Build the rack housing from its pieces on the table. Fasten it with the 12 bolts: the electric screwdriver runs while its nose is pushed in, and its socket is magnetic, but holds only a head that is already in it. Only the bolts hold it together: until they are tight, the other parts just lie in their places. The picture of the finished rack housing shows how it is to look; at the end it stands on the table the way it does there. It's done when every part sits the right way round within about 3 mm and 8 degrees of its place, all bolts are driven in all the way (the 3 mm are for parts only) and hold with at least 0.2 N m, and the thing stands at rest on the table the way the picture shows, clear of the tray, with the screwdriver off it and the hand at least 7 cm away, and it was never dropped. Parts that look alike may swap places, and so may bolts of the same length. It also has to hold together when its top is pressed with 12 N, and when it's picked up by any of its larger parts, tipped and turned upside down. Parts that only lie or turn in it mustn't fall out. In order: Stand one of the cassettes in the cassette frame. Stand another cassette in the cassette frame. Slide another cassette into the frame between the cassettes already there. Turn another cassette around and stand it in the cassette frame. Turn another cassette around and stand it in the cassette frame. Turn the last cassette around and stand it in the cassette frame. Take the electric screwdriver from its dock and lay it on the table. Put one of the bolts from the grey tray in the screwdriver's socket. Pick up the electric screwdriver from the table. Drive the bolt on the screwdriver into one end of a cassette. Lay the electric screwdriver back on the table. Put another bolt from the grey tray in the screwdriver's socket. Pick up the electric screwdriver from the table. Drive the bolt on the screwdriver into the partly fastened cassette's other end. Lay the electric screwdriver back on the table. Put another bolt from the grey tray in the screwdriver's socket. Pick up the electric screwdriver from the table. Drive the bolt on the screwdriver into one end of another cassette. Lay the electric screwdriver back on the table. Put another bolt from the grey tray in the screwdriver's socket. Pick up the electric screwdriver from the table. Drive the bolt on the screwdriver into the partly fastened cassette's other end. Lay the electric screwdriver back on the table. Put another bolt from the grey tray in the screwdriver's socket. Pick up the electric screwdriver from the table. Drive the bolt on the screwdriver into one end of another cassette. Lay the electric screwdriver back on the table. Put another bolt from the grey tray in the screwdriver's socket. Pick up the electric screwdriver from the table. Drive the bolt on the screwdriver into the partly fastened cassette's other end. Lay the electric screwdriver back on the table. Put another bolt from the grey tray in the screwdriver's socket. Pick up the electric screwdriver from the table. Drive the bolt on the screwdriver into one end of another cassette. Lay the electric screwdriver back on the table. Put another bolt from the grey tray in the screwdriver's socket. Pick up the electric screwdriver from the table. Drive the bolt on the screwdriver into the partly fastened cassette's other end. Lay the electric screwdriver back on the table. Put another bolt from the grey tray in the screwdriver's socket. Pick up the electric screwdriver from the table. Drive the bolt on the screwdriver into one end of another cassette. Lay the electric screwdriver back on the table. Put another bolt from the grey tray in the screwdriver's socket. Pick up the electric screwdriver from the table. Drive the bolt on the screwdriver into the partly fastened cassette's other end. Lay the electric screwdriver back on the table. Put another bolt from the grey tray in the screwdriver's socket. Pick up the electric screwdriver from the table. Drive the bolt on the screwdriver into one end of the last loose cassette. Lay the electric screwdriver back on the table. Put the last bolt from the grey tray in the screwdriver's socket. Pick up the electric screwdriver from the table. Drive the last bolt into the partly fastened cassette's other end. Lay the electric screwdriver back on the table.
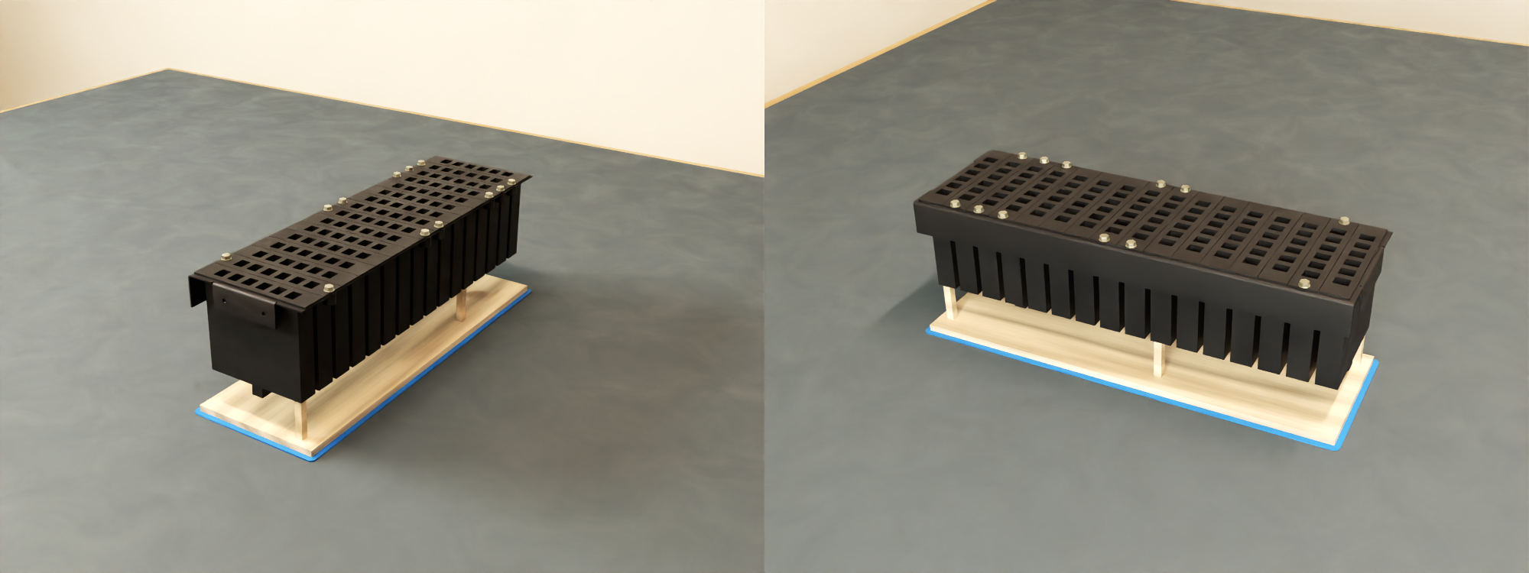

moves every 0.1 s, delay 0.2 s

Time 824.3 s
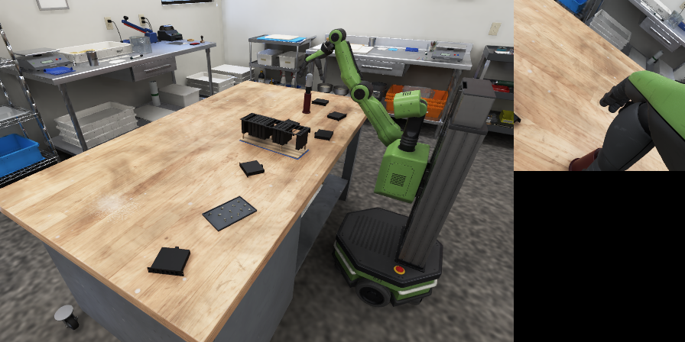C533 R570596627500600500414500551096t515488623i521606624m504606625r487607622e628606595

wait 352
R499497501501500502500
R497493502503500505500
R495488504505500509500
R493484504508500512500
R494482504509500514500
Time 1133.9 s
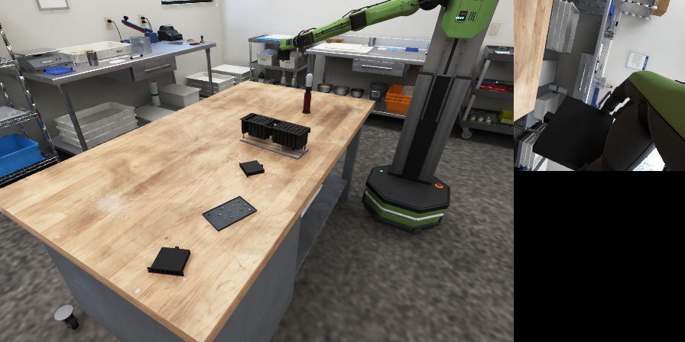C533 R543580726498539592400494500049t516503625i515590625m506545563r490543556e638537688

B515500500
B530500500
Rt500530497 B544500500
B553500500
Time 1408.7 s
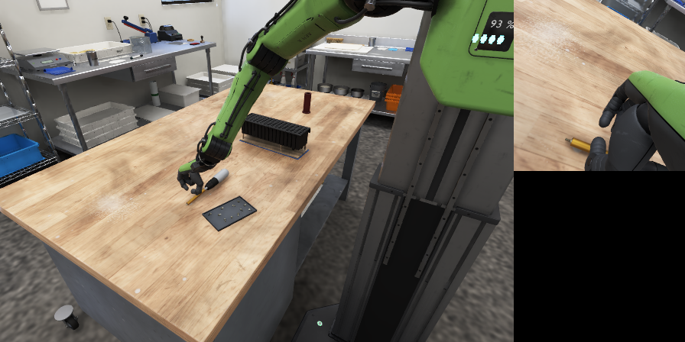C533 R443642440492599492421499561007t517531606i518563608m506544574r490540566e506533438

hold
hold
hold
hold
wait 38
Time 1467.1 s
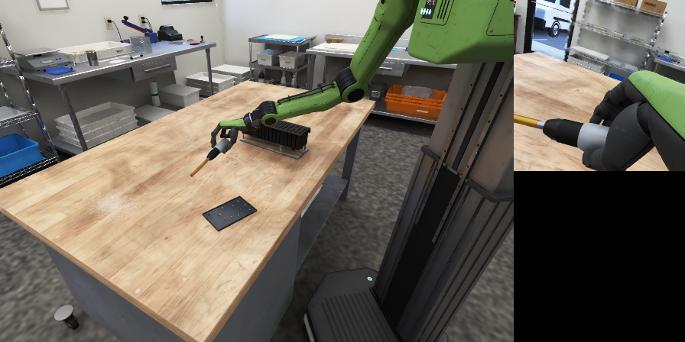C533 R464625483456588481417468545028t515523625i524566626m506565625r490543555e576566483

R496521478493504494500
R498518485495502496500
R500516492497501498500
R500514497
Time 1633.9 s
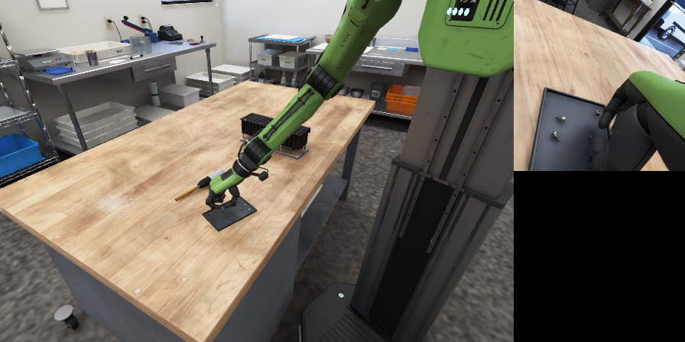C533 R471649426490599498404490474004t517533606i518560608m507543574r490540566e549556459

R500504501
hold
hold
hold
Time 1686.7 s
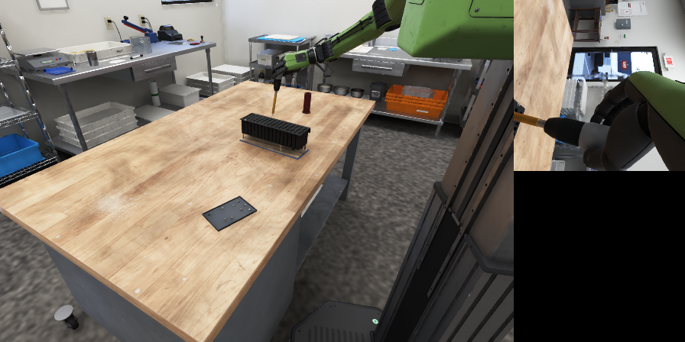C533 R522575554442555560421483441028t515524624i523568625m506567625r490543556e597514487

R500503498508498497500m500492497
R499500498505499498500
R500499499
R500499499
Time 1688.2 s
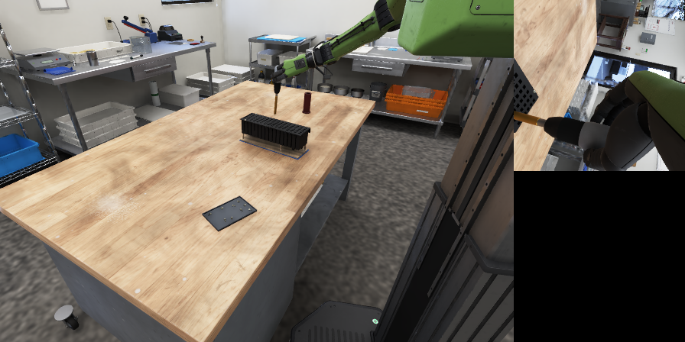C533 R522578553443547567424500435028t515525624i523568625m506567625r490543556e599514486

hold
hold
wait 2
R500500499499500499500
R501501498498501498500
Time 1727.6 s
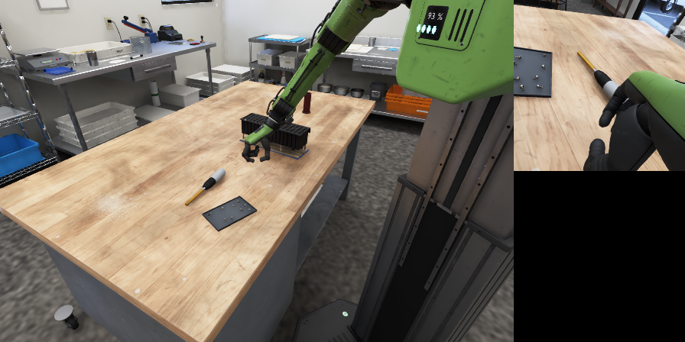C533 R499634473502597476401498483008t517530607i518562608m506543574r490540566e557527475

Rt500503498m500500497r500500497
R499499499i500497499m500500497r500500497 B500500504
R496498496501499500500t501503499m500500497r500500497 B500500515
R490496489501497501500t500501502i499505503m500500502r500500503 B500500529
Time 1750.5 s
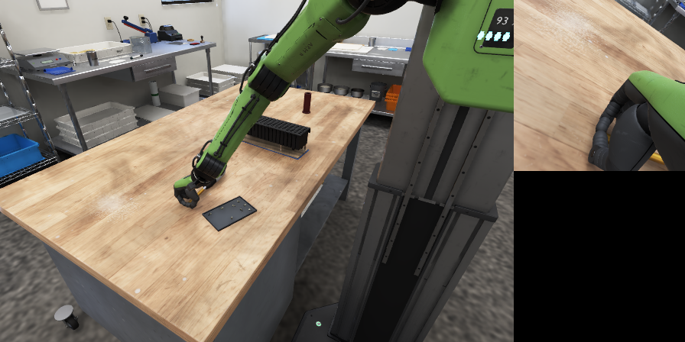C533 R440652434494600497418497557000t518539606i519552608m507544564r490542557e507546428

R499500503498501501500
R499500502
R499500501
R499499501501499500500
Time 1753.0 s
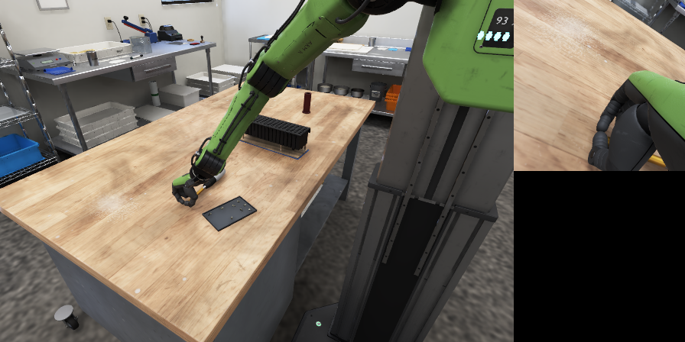C533 R439649434493600494418498558000t517536606i519557608m506543570r490541561e506544429

R506490508498502500500m500501502
R506491510499502500500
R506493510499502500500
R505495509499502500500
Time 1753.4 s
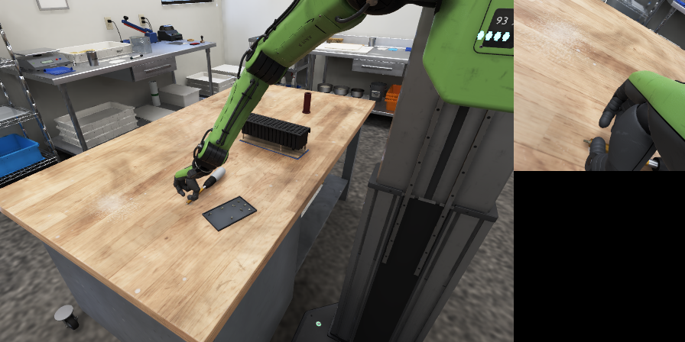C533 R441645437492599492420499560007t517531607i518562608m506543574r490540566e506537434

R504496507
R503496505500501500500
R503497503
hold
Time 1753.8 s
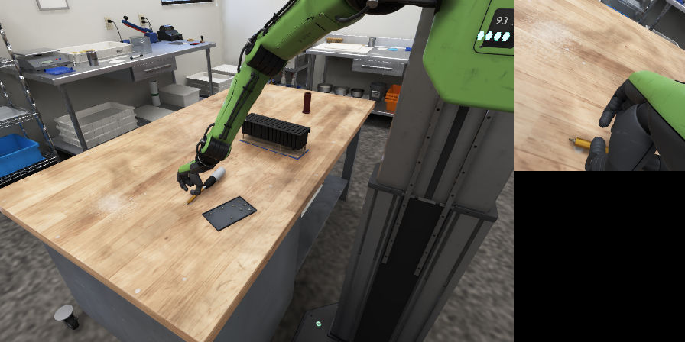C533 R443642440492599491422499562007t517531607i518563608m506544574r490540566e505533436

hold
hold
hold
hold
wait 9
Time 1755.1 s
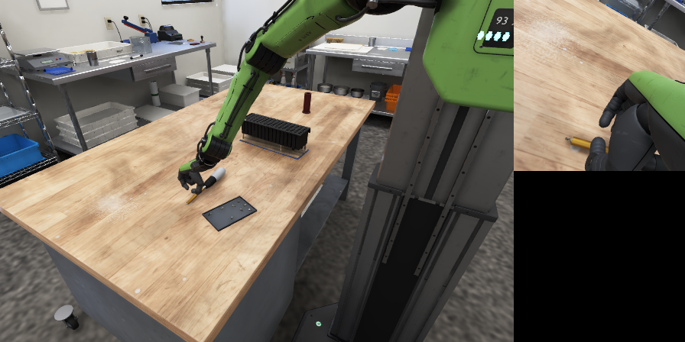C533 R444642441492599491422499562007t517531607i518563608m506544574r490540566e505532437

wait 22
Ri500501501
Rt501494508i499509510m500501507
Rt501482516i500523517m499512532
Rt499466516i504535514m499540547
Rt498465508i504531505m500552540
Rt498475501i505518499m501547518
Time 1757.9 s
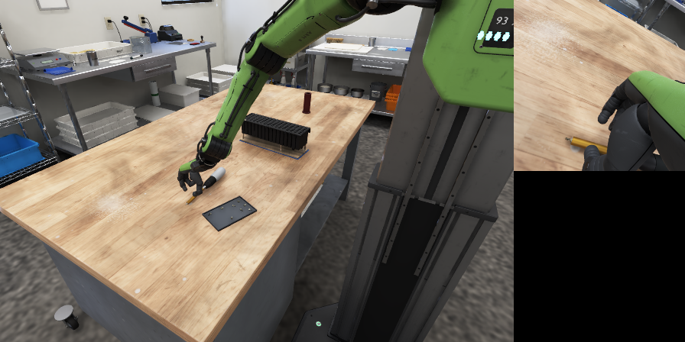C533 R444642441492599491422499562030t518519619i517580623m505548597r490540566e505532437

Rt498489498i504507498m501527502
Rt499496499m501513499
Ri501501500
hold
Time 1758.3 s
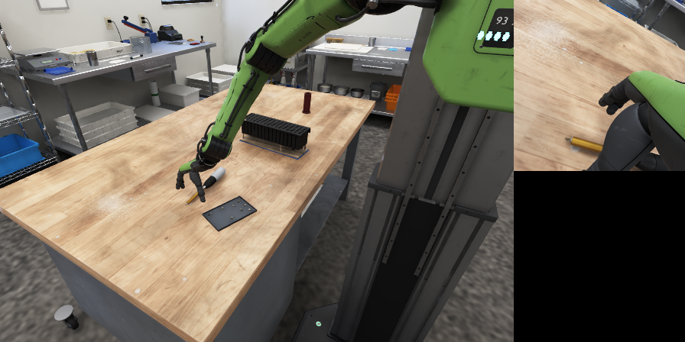C533 R444642441492599491422499562096t516489623i523604625m506603625r490540566e505532437

hold
hold
hold
hold
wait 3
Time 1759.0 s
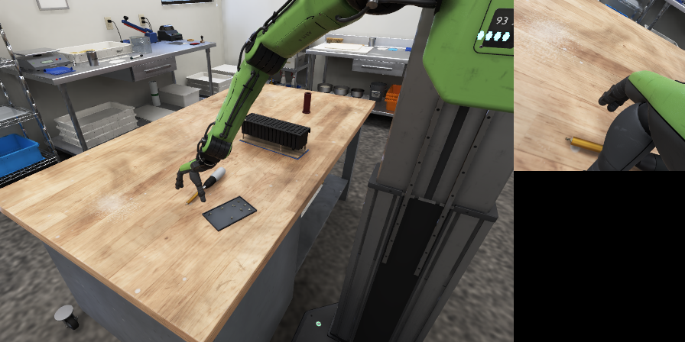C533 R444642441492599491422499562096t515488623i524606624m506606625r490540566e505532437

hold
R500500499t500508501i500494501m500496500
R496498491498496500500t500516501i500485501m500488500
R492495481497492499500t500515501i500486501m500488500
R488494470495489499500t500513500i500489500m500488500
R486494461494486499500t500511500i500489500m500488500
R485494456493484499500t500507500i500490500m500488500
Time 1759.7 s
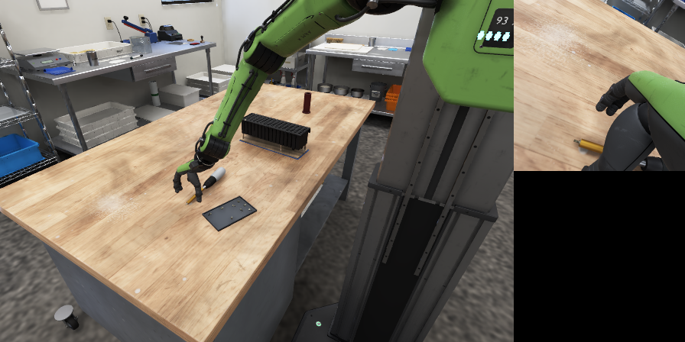C533 R442641437493599489418501558077t515502624i524592626m506596625r490540566e504531437

R485493455493483500500t500505500i500496500m500495500
R485493455493484501500i500498500m500495500
R485492456494484502500t500504500i500498500m500499500r500500499
R485490457494483502500t500507500i500496500m500497500r500500497
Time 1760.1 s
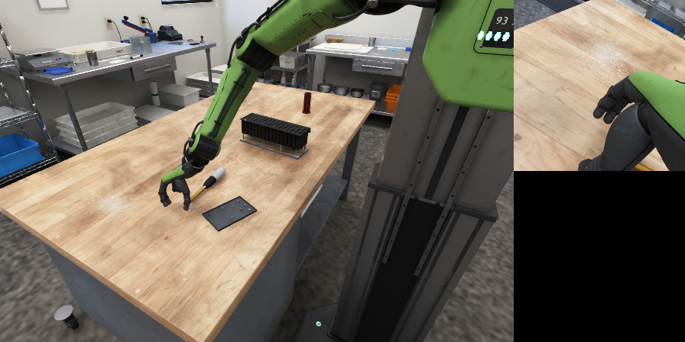C533 R436638419498598478408507538056t515512624i524581626m506583625r490540566e500530435

R484487457493483503500t500507500i500496500m500497500
R484486457493483504500t500498500i500501500m500499500r500500501
R486486458494484505500
R488489462494486505500
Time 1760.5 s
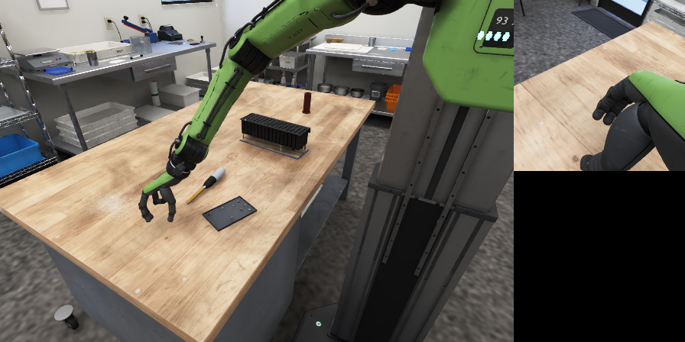C533 R429634400502595469401506513046t515518624i524578626m506580625r490540564e495531431

R490491466495488506500
R494495475496491505500
R496498483497494504500
R498500491
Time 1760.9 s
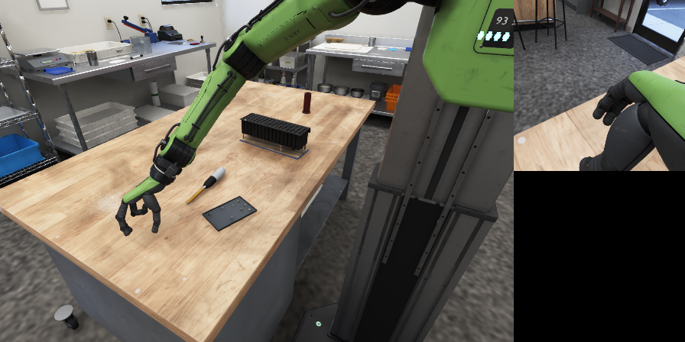C533 R424629383502593462400498491051t515514624i524580626m506580625r490540566e493533427

hold
hold
hold
hold
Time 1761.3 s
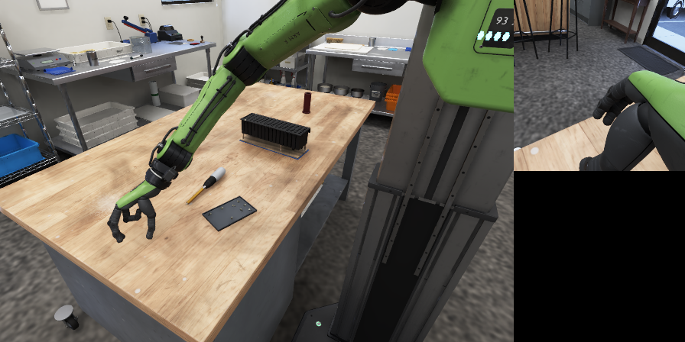C533 R423628378500592460401494486052t515514624i524580626m506580625r490540566e493535426

R500500501 B500500496
R500501506 B500500487
R499502515500502499500 B500500473
R498503525500504498500 B500500460
R499504531500505497500 B500500449
R501505531500505498500 B500500440
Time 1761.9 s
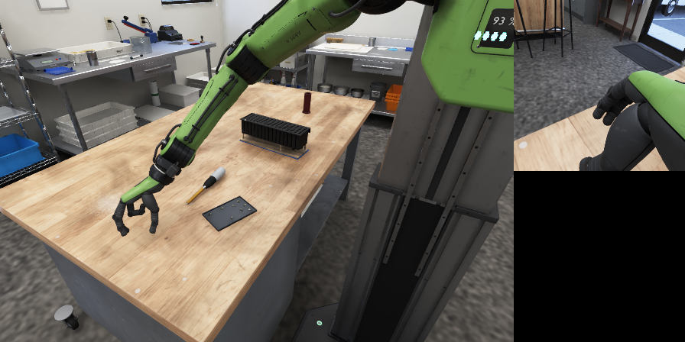C533 R423629387499592460401495491052t515514624i524580626m506580625r490540566e496535430

R503504527501504498500 B500500432
R504503522500503498500 B500500427
R504502517500503499500 B500500425
R504502511 B500500424
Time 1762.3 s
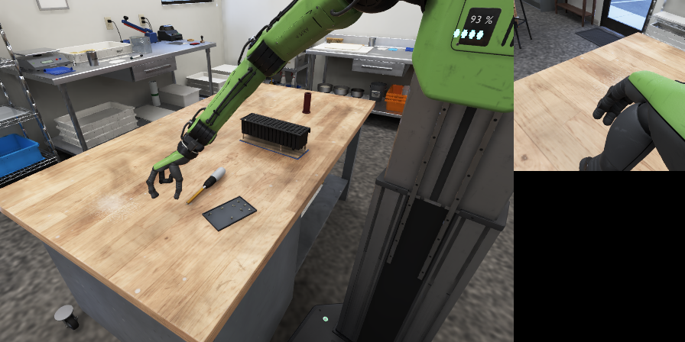C533 R432631428493592461401499515052t515514624i524580626m506580625r490540566e509534446

R502501505 B500500426
R500500499 B500500430
R497499493500499500500 B500500438
R493498487500498501500 B500500447
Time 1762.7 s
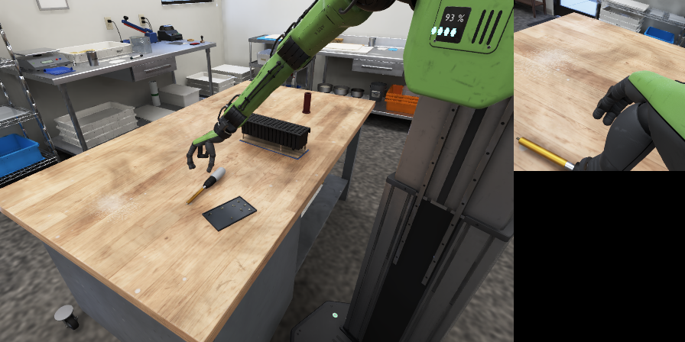C533 R452631467485592464408500539052t515514624i524580626m506580625r490540566e530535462

R489497483501497501500 B500500457
R487496480501497501500 B500500469
R484495476501496502500 B500500482
R483495474501495502500
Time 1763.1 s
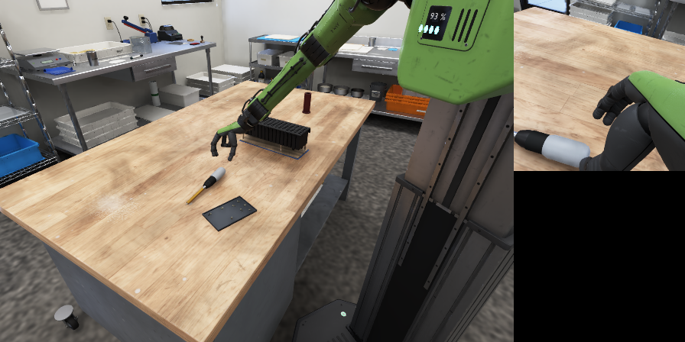C533 R468631484479592467414499552052t515514624i524580626m506580625r490540566e546535470

R485495475501495502500
R489497481501497502500
R494498489500498501500
R497499495
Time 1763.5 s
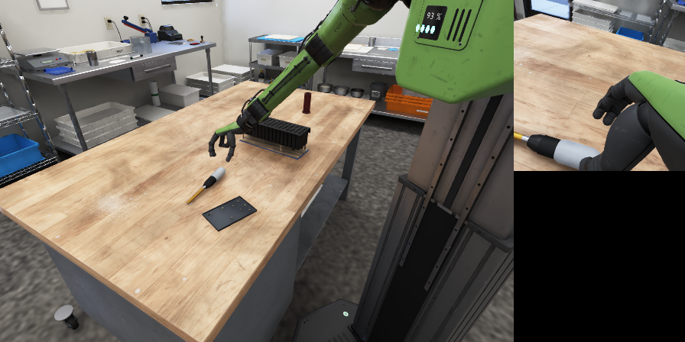C533 R465629478477592468413495549052t515514624i524580626m506580625r490540566e548535471

hold
R500500499500500500500
hold
hold
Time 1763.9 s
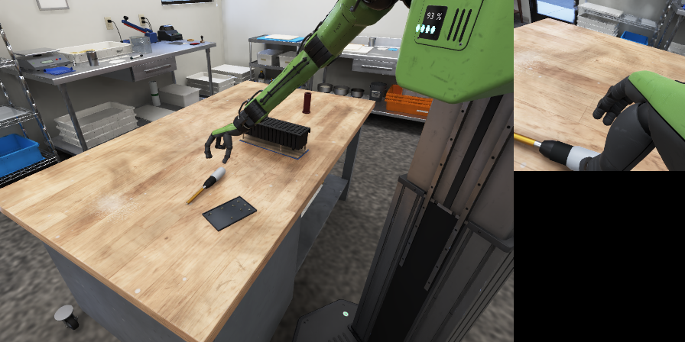C533 R463628474476591467412494547052t515514624i524580626m506580625r490540566e548536471

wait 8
R499501499
R498509498501499503500
R497518496502498505500
R496518495502498504500
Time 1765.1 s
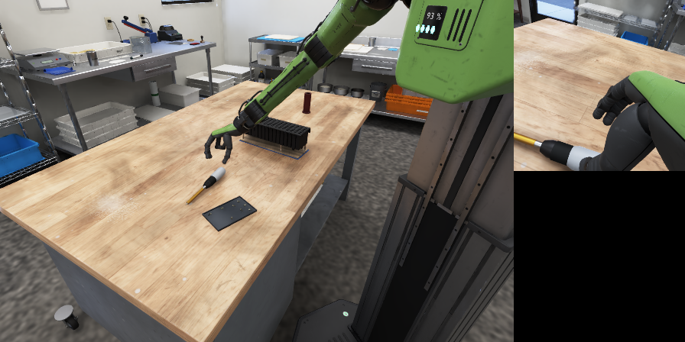C533 R462629474476591468412493547052t515514624i524580626m506580625r490540566e548536471

R496512494501499503500
R498506496
hold
hold
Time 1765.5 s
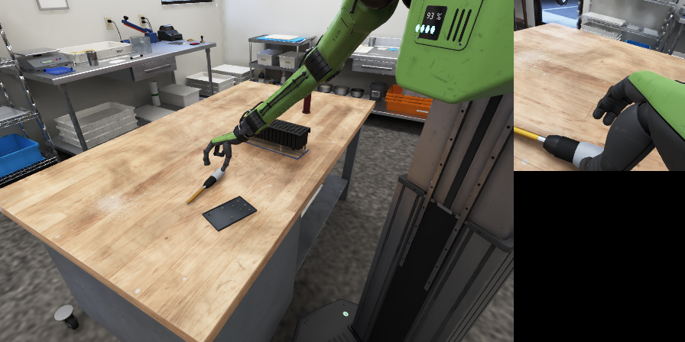C533 R461635472471591469411488545052t515514624i524580626m506580625r490540566e548545464

R500500500
hold
hold
hold
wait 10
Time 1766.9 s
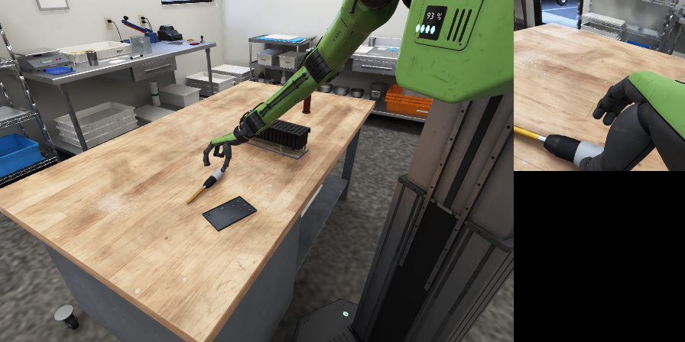C533 R461636472471591469412488545052t515514624i524580626m506580625r490540566e547546464

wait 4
R499504500501500501500
R499509500
R500514499501501502500
R500518499501501502500
R500518499501501502500
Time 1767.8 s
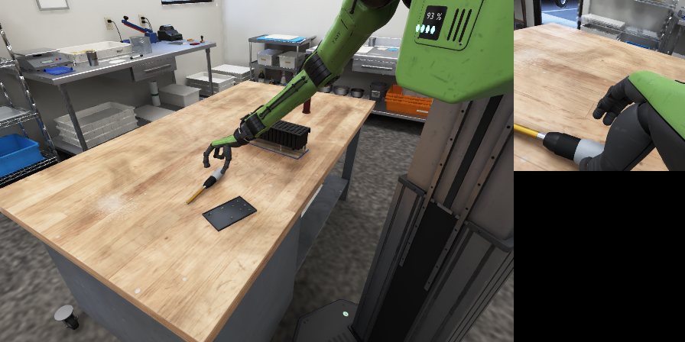C533 R461638472470591470412486545052t515514624i524580626m506580625r490540566e547548462

R500515499501501502500
R500511499
R500508499
R500504499
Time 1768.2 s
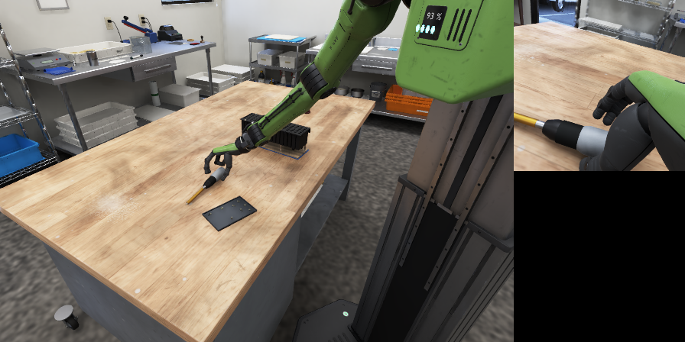C533 R461645472467590471413483546052t515514624i524580626m506580625r490540566e544554455

R500502499500500500500
Rr500500501
Rt499499500
hold
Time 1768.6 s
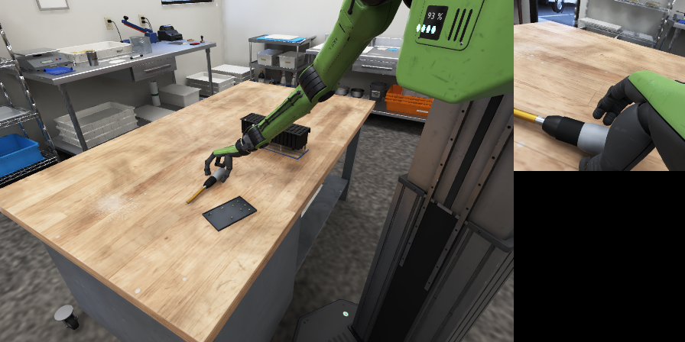C533 R461646472466590472413482546051t516514624i524580626m506580625r490540565e542556453

Rt499504500i500495500m500495500
Rt499505500
Ri500495500m500495500
Rt499504500i500494500m500495500
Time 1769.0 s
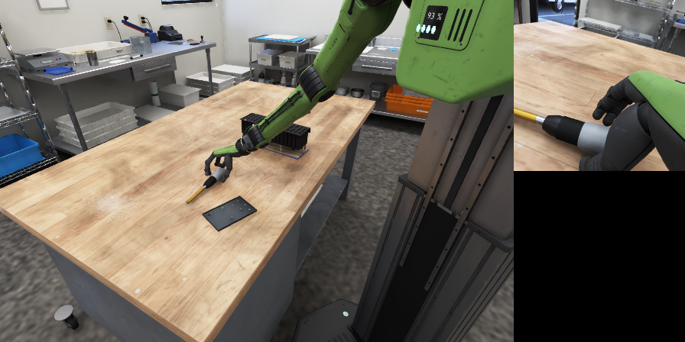C533 R461646472467590472413482546048t516515624i524578626m506578625r490540566e543556453

Rt499504500i500494500m500495500
Ri500494500m500495500
Rt499505500i500494500m500495500
Rt499505500i500494500m500495500
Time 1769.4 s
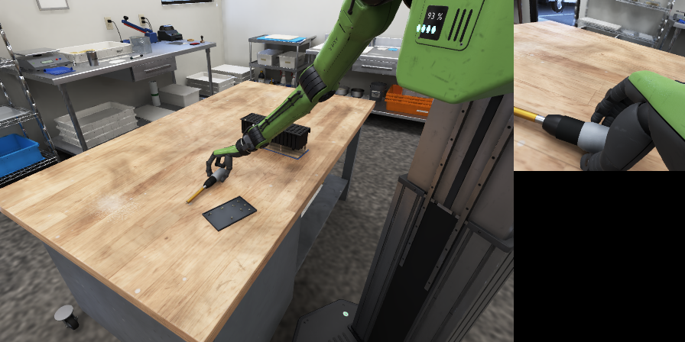C533 R461646472467590472413482546037t516519625i524571626m506571625r490540566e543556453

Rt500505500i500499500m500495500
Rt500500499m500495500
R500501499t500504499i500495499m500499499
Rt500509498i499492498m500498498r500500498
Rt500512498i499492498m500496498r500500497
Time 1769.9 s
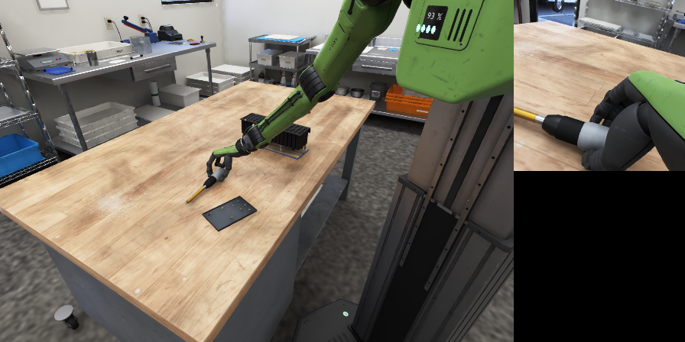C533 R461646472467590472413482546031t515521625i524568626m506566626r490540566e542556453

hold
Rt501511498r500500497
Rt502513497i499492498r500500497
Rt502520495i499489497m500493497
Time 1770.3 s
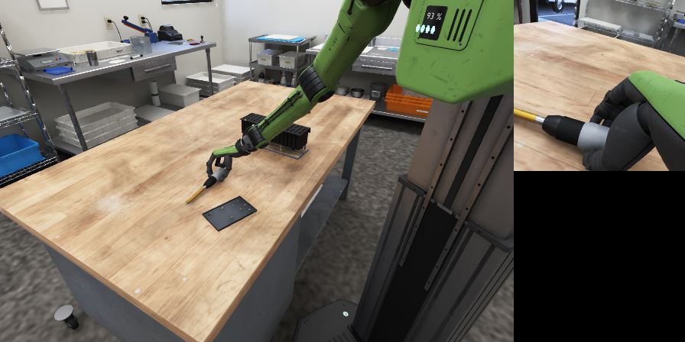C533 R461647472467590472413482546029t515522624i524566626m506566625r490541563e542556453

Rt502521495i499488497m500492497r500500497
hold
Rr500501497
Rt502520495m499492497
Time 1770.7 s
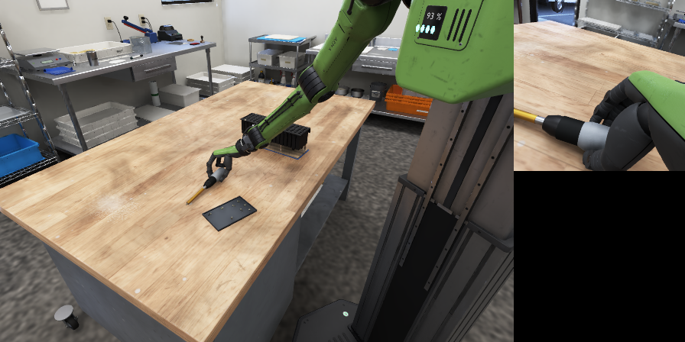C533 R461647472467590472413482546028t515523624i524566626m507566624r490541560e542556453

Rr500501498
Rr500501499
hold
Rr500501499
hold
Ri498487496
hold
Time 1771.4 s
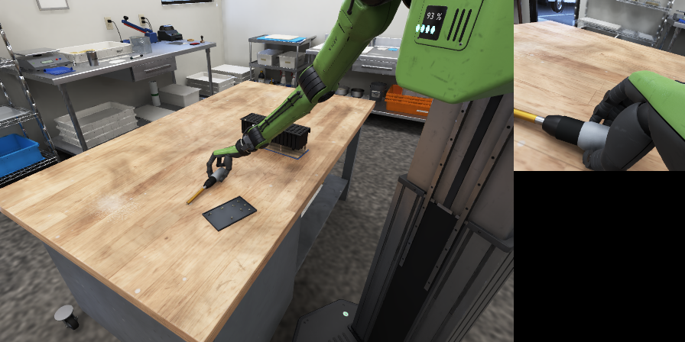C533 R461647472467590472413482546028t515523624i524567626m506566625r490543556e542556453

hold
hold
Rt503520495
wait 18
R500496500
R500489501500499499500
R499479501499498498500m500493498
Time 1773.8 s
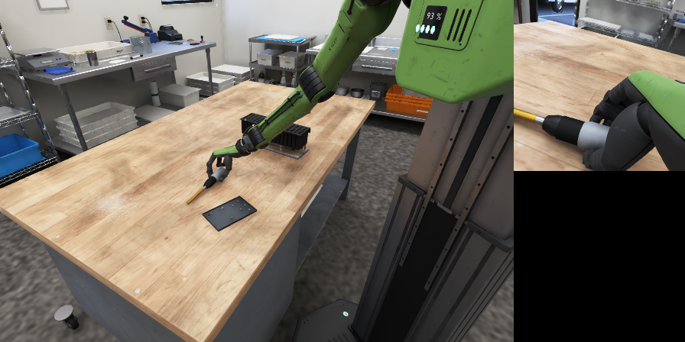C533 R461647472467590472413482546028t515523624i524566626m506565625r490543555e542556453

R499469500498498497500
R495463502500494499500t503521495
R489462506505486503500
R483462507508481506500
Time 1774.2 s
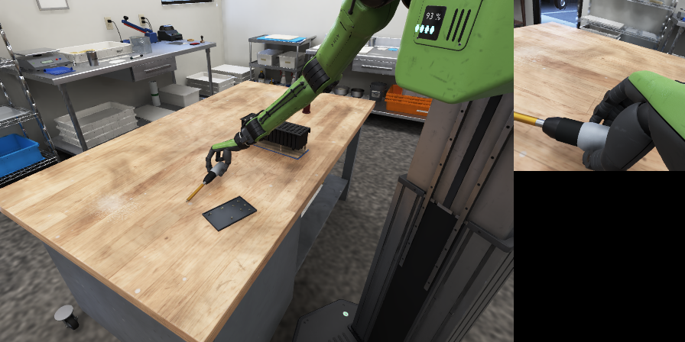C533 R461639472470591470412486545028t515523624i524566626m506565625r490543555e547549461

R481460506508480507500
R481459503508479507500
R482460499509479506500
R484463496508481506500t504521495
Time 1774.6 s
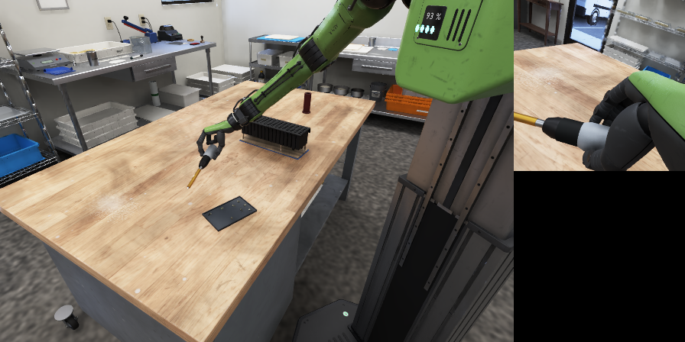C533 R454623475472592472405477520028t515523624i524566626m506565625r490543555e543537469

R487469495506483505500
R491477496505487504500
R495483496503491503500
R498489498502494501500
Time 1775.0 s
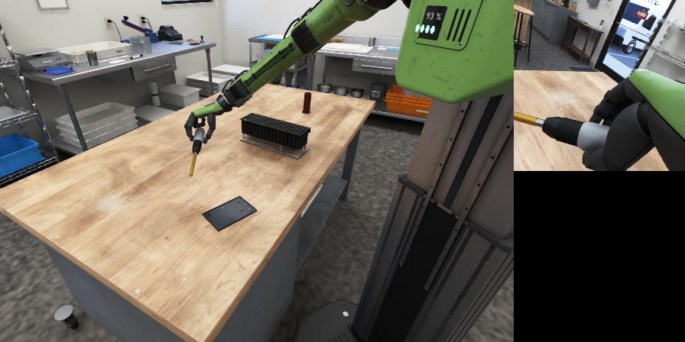C533 R447607474472593475406468489028t515523624i524566626m506565625r490543555e537526474

R499495499
hold
R500499500
hold
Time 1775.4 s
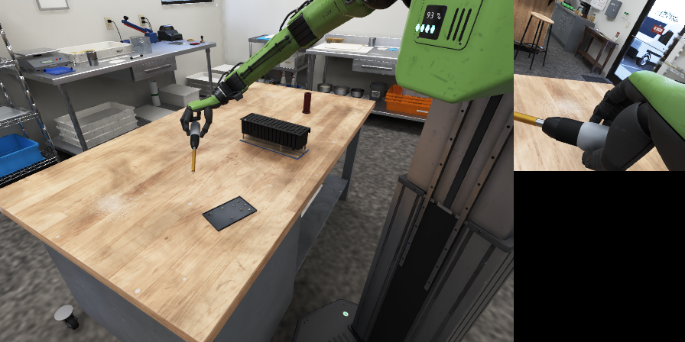C533 R446603473472593476408467478028t516523624i524566626m506565625r490543555e535523475

B500500499
R502500503499501500500 B500500492
R505502511499502500500 B500500479
R511503522499503500500 B500500465
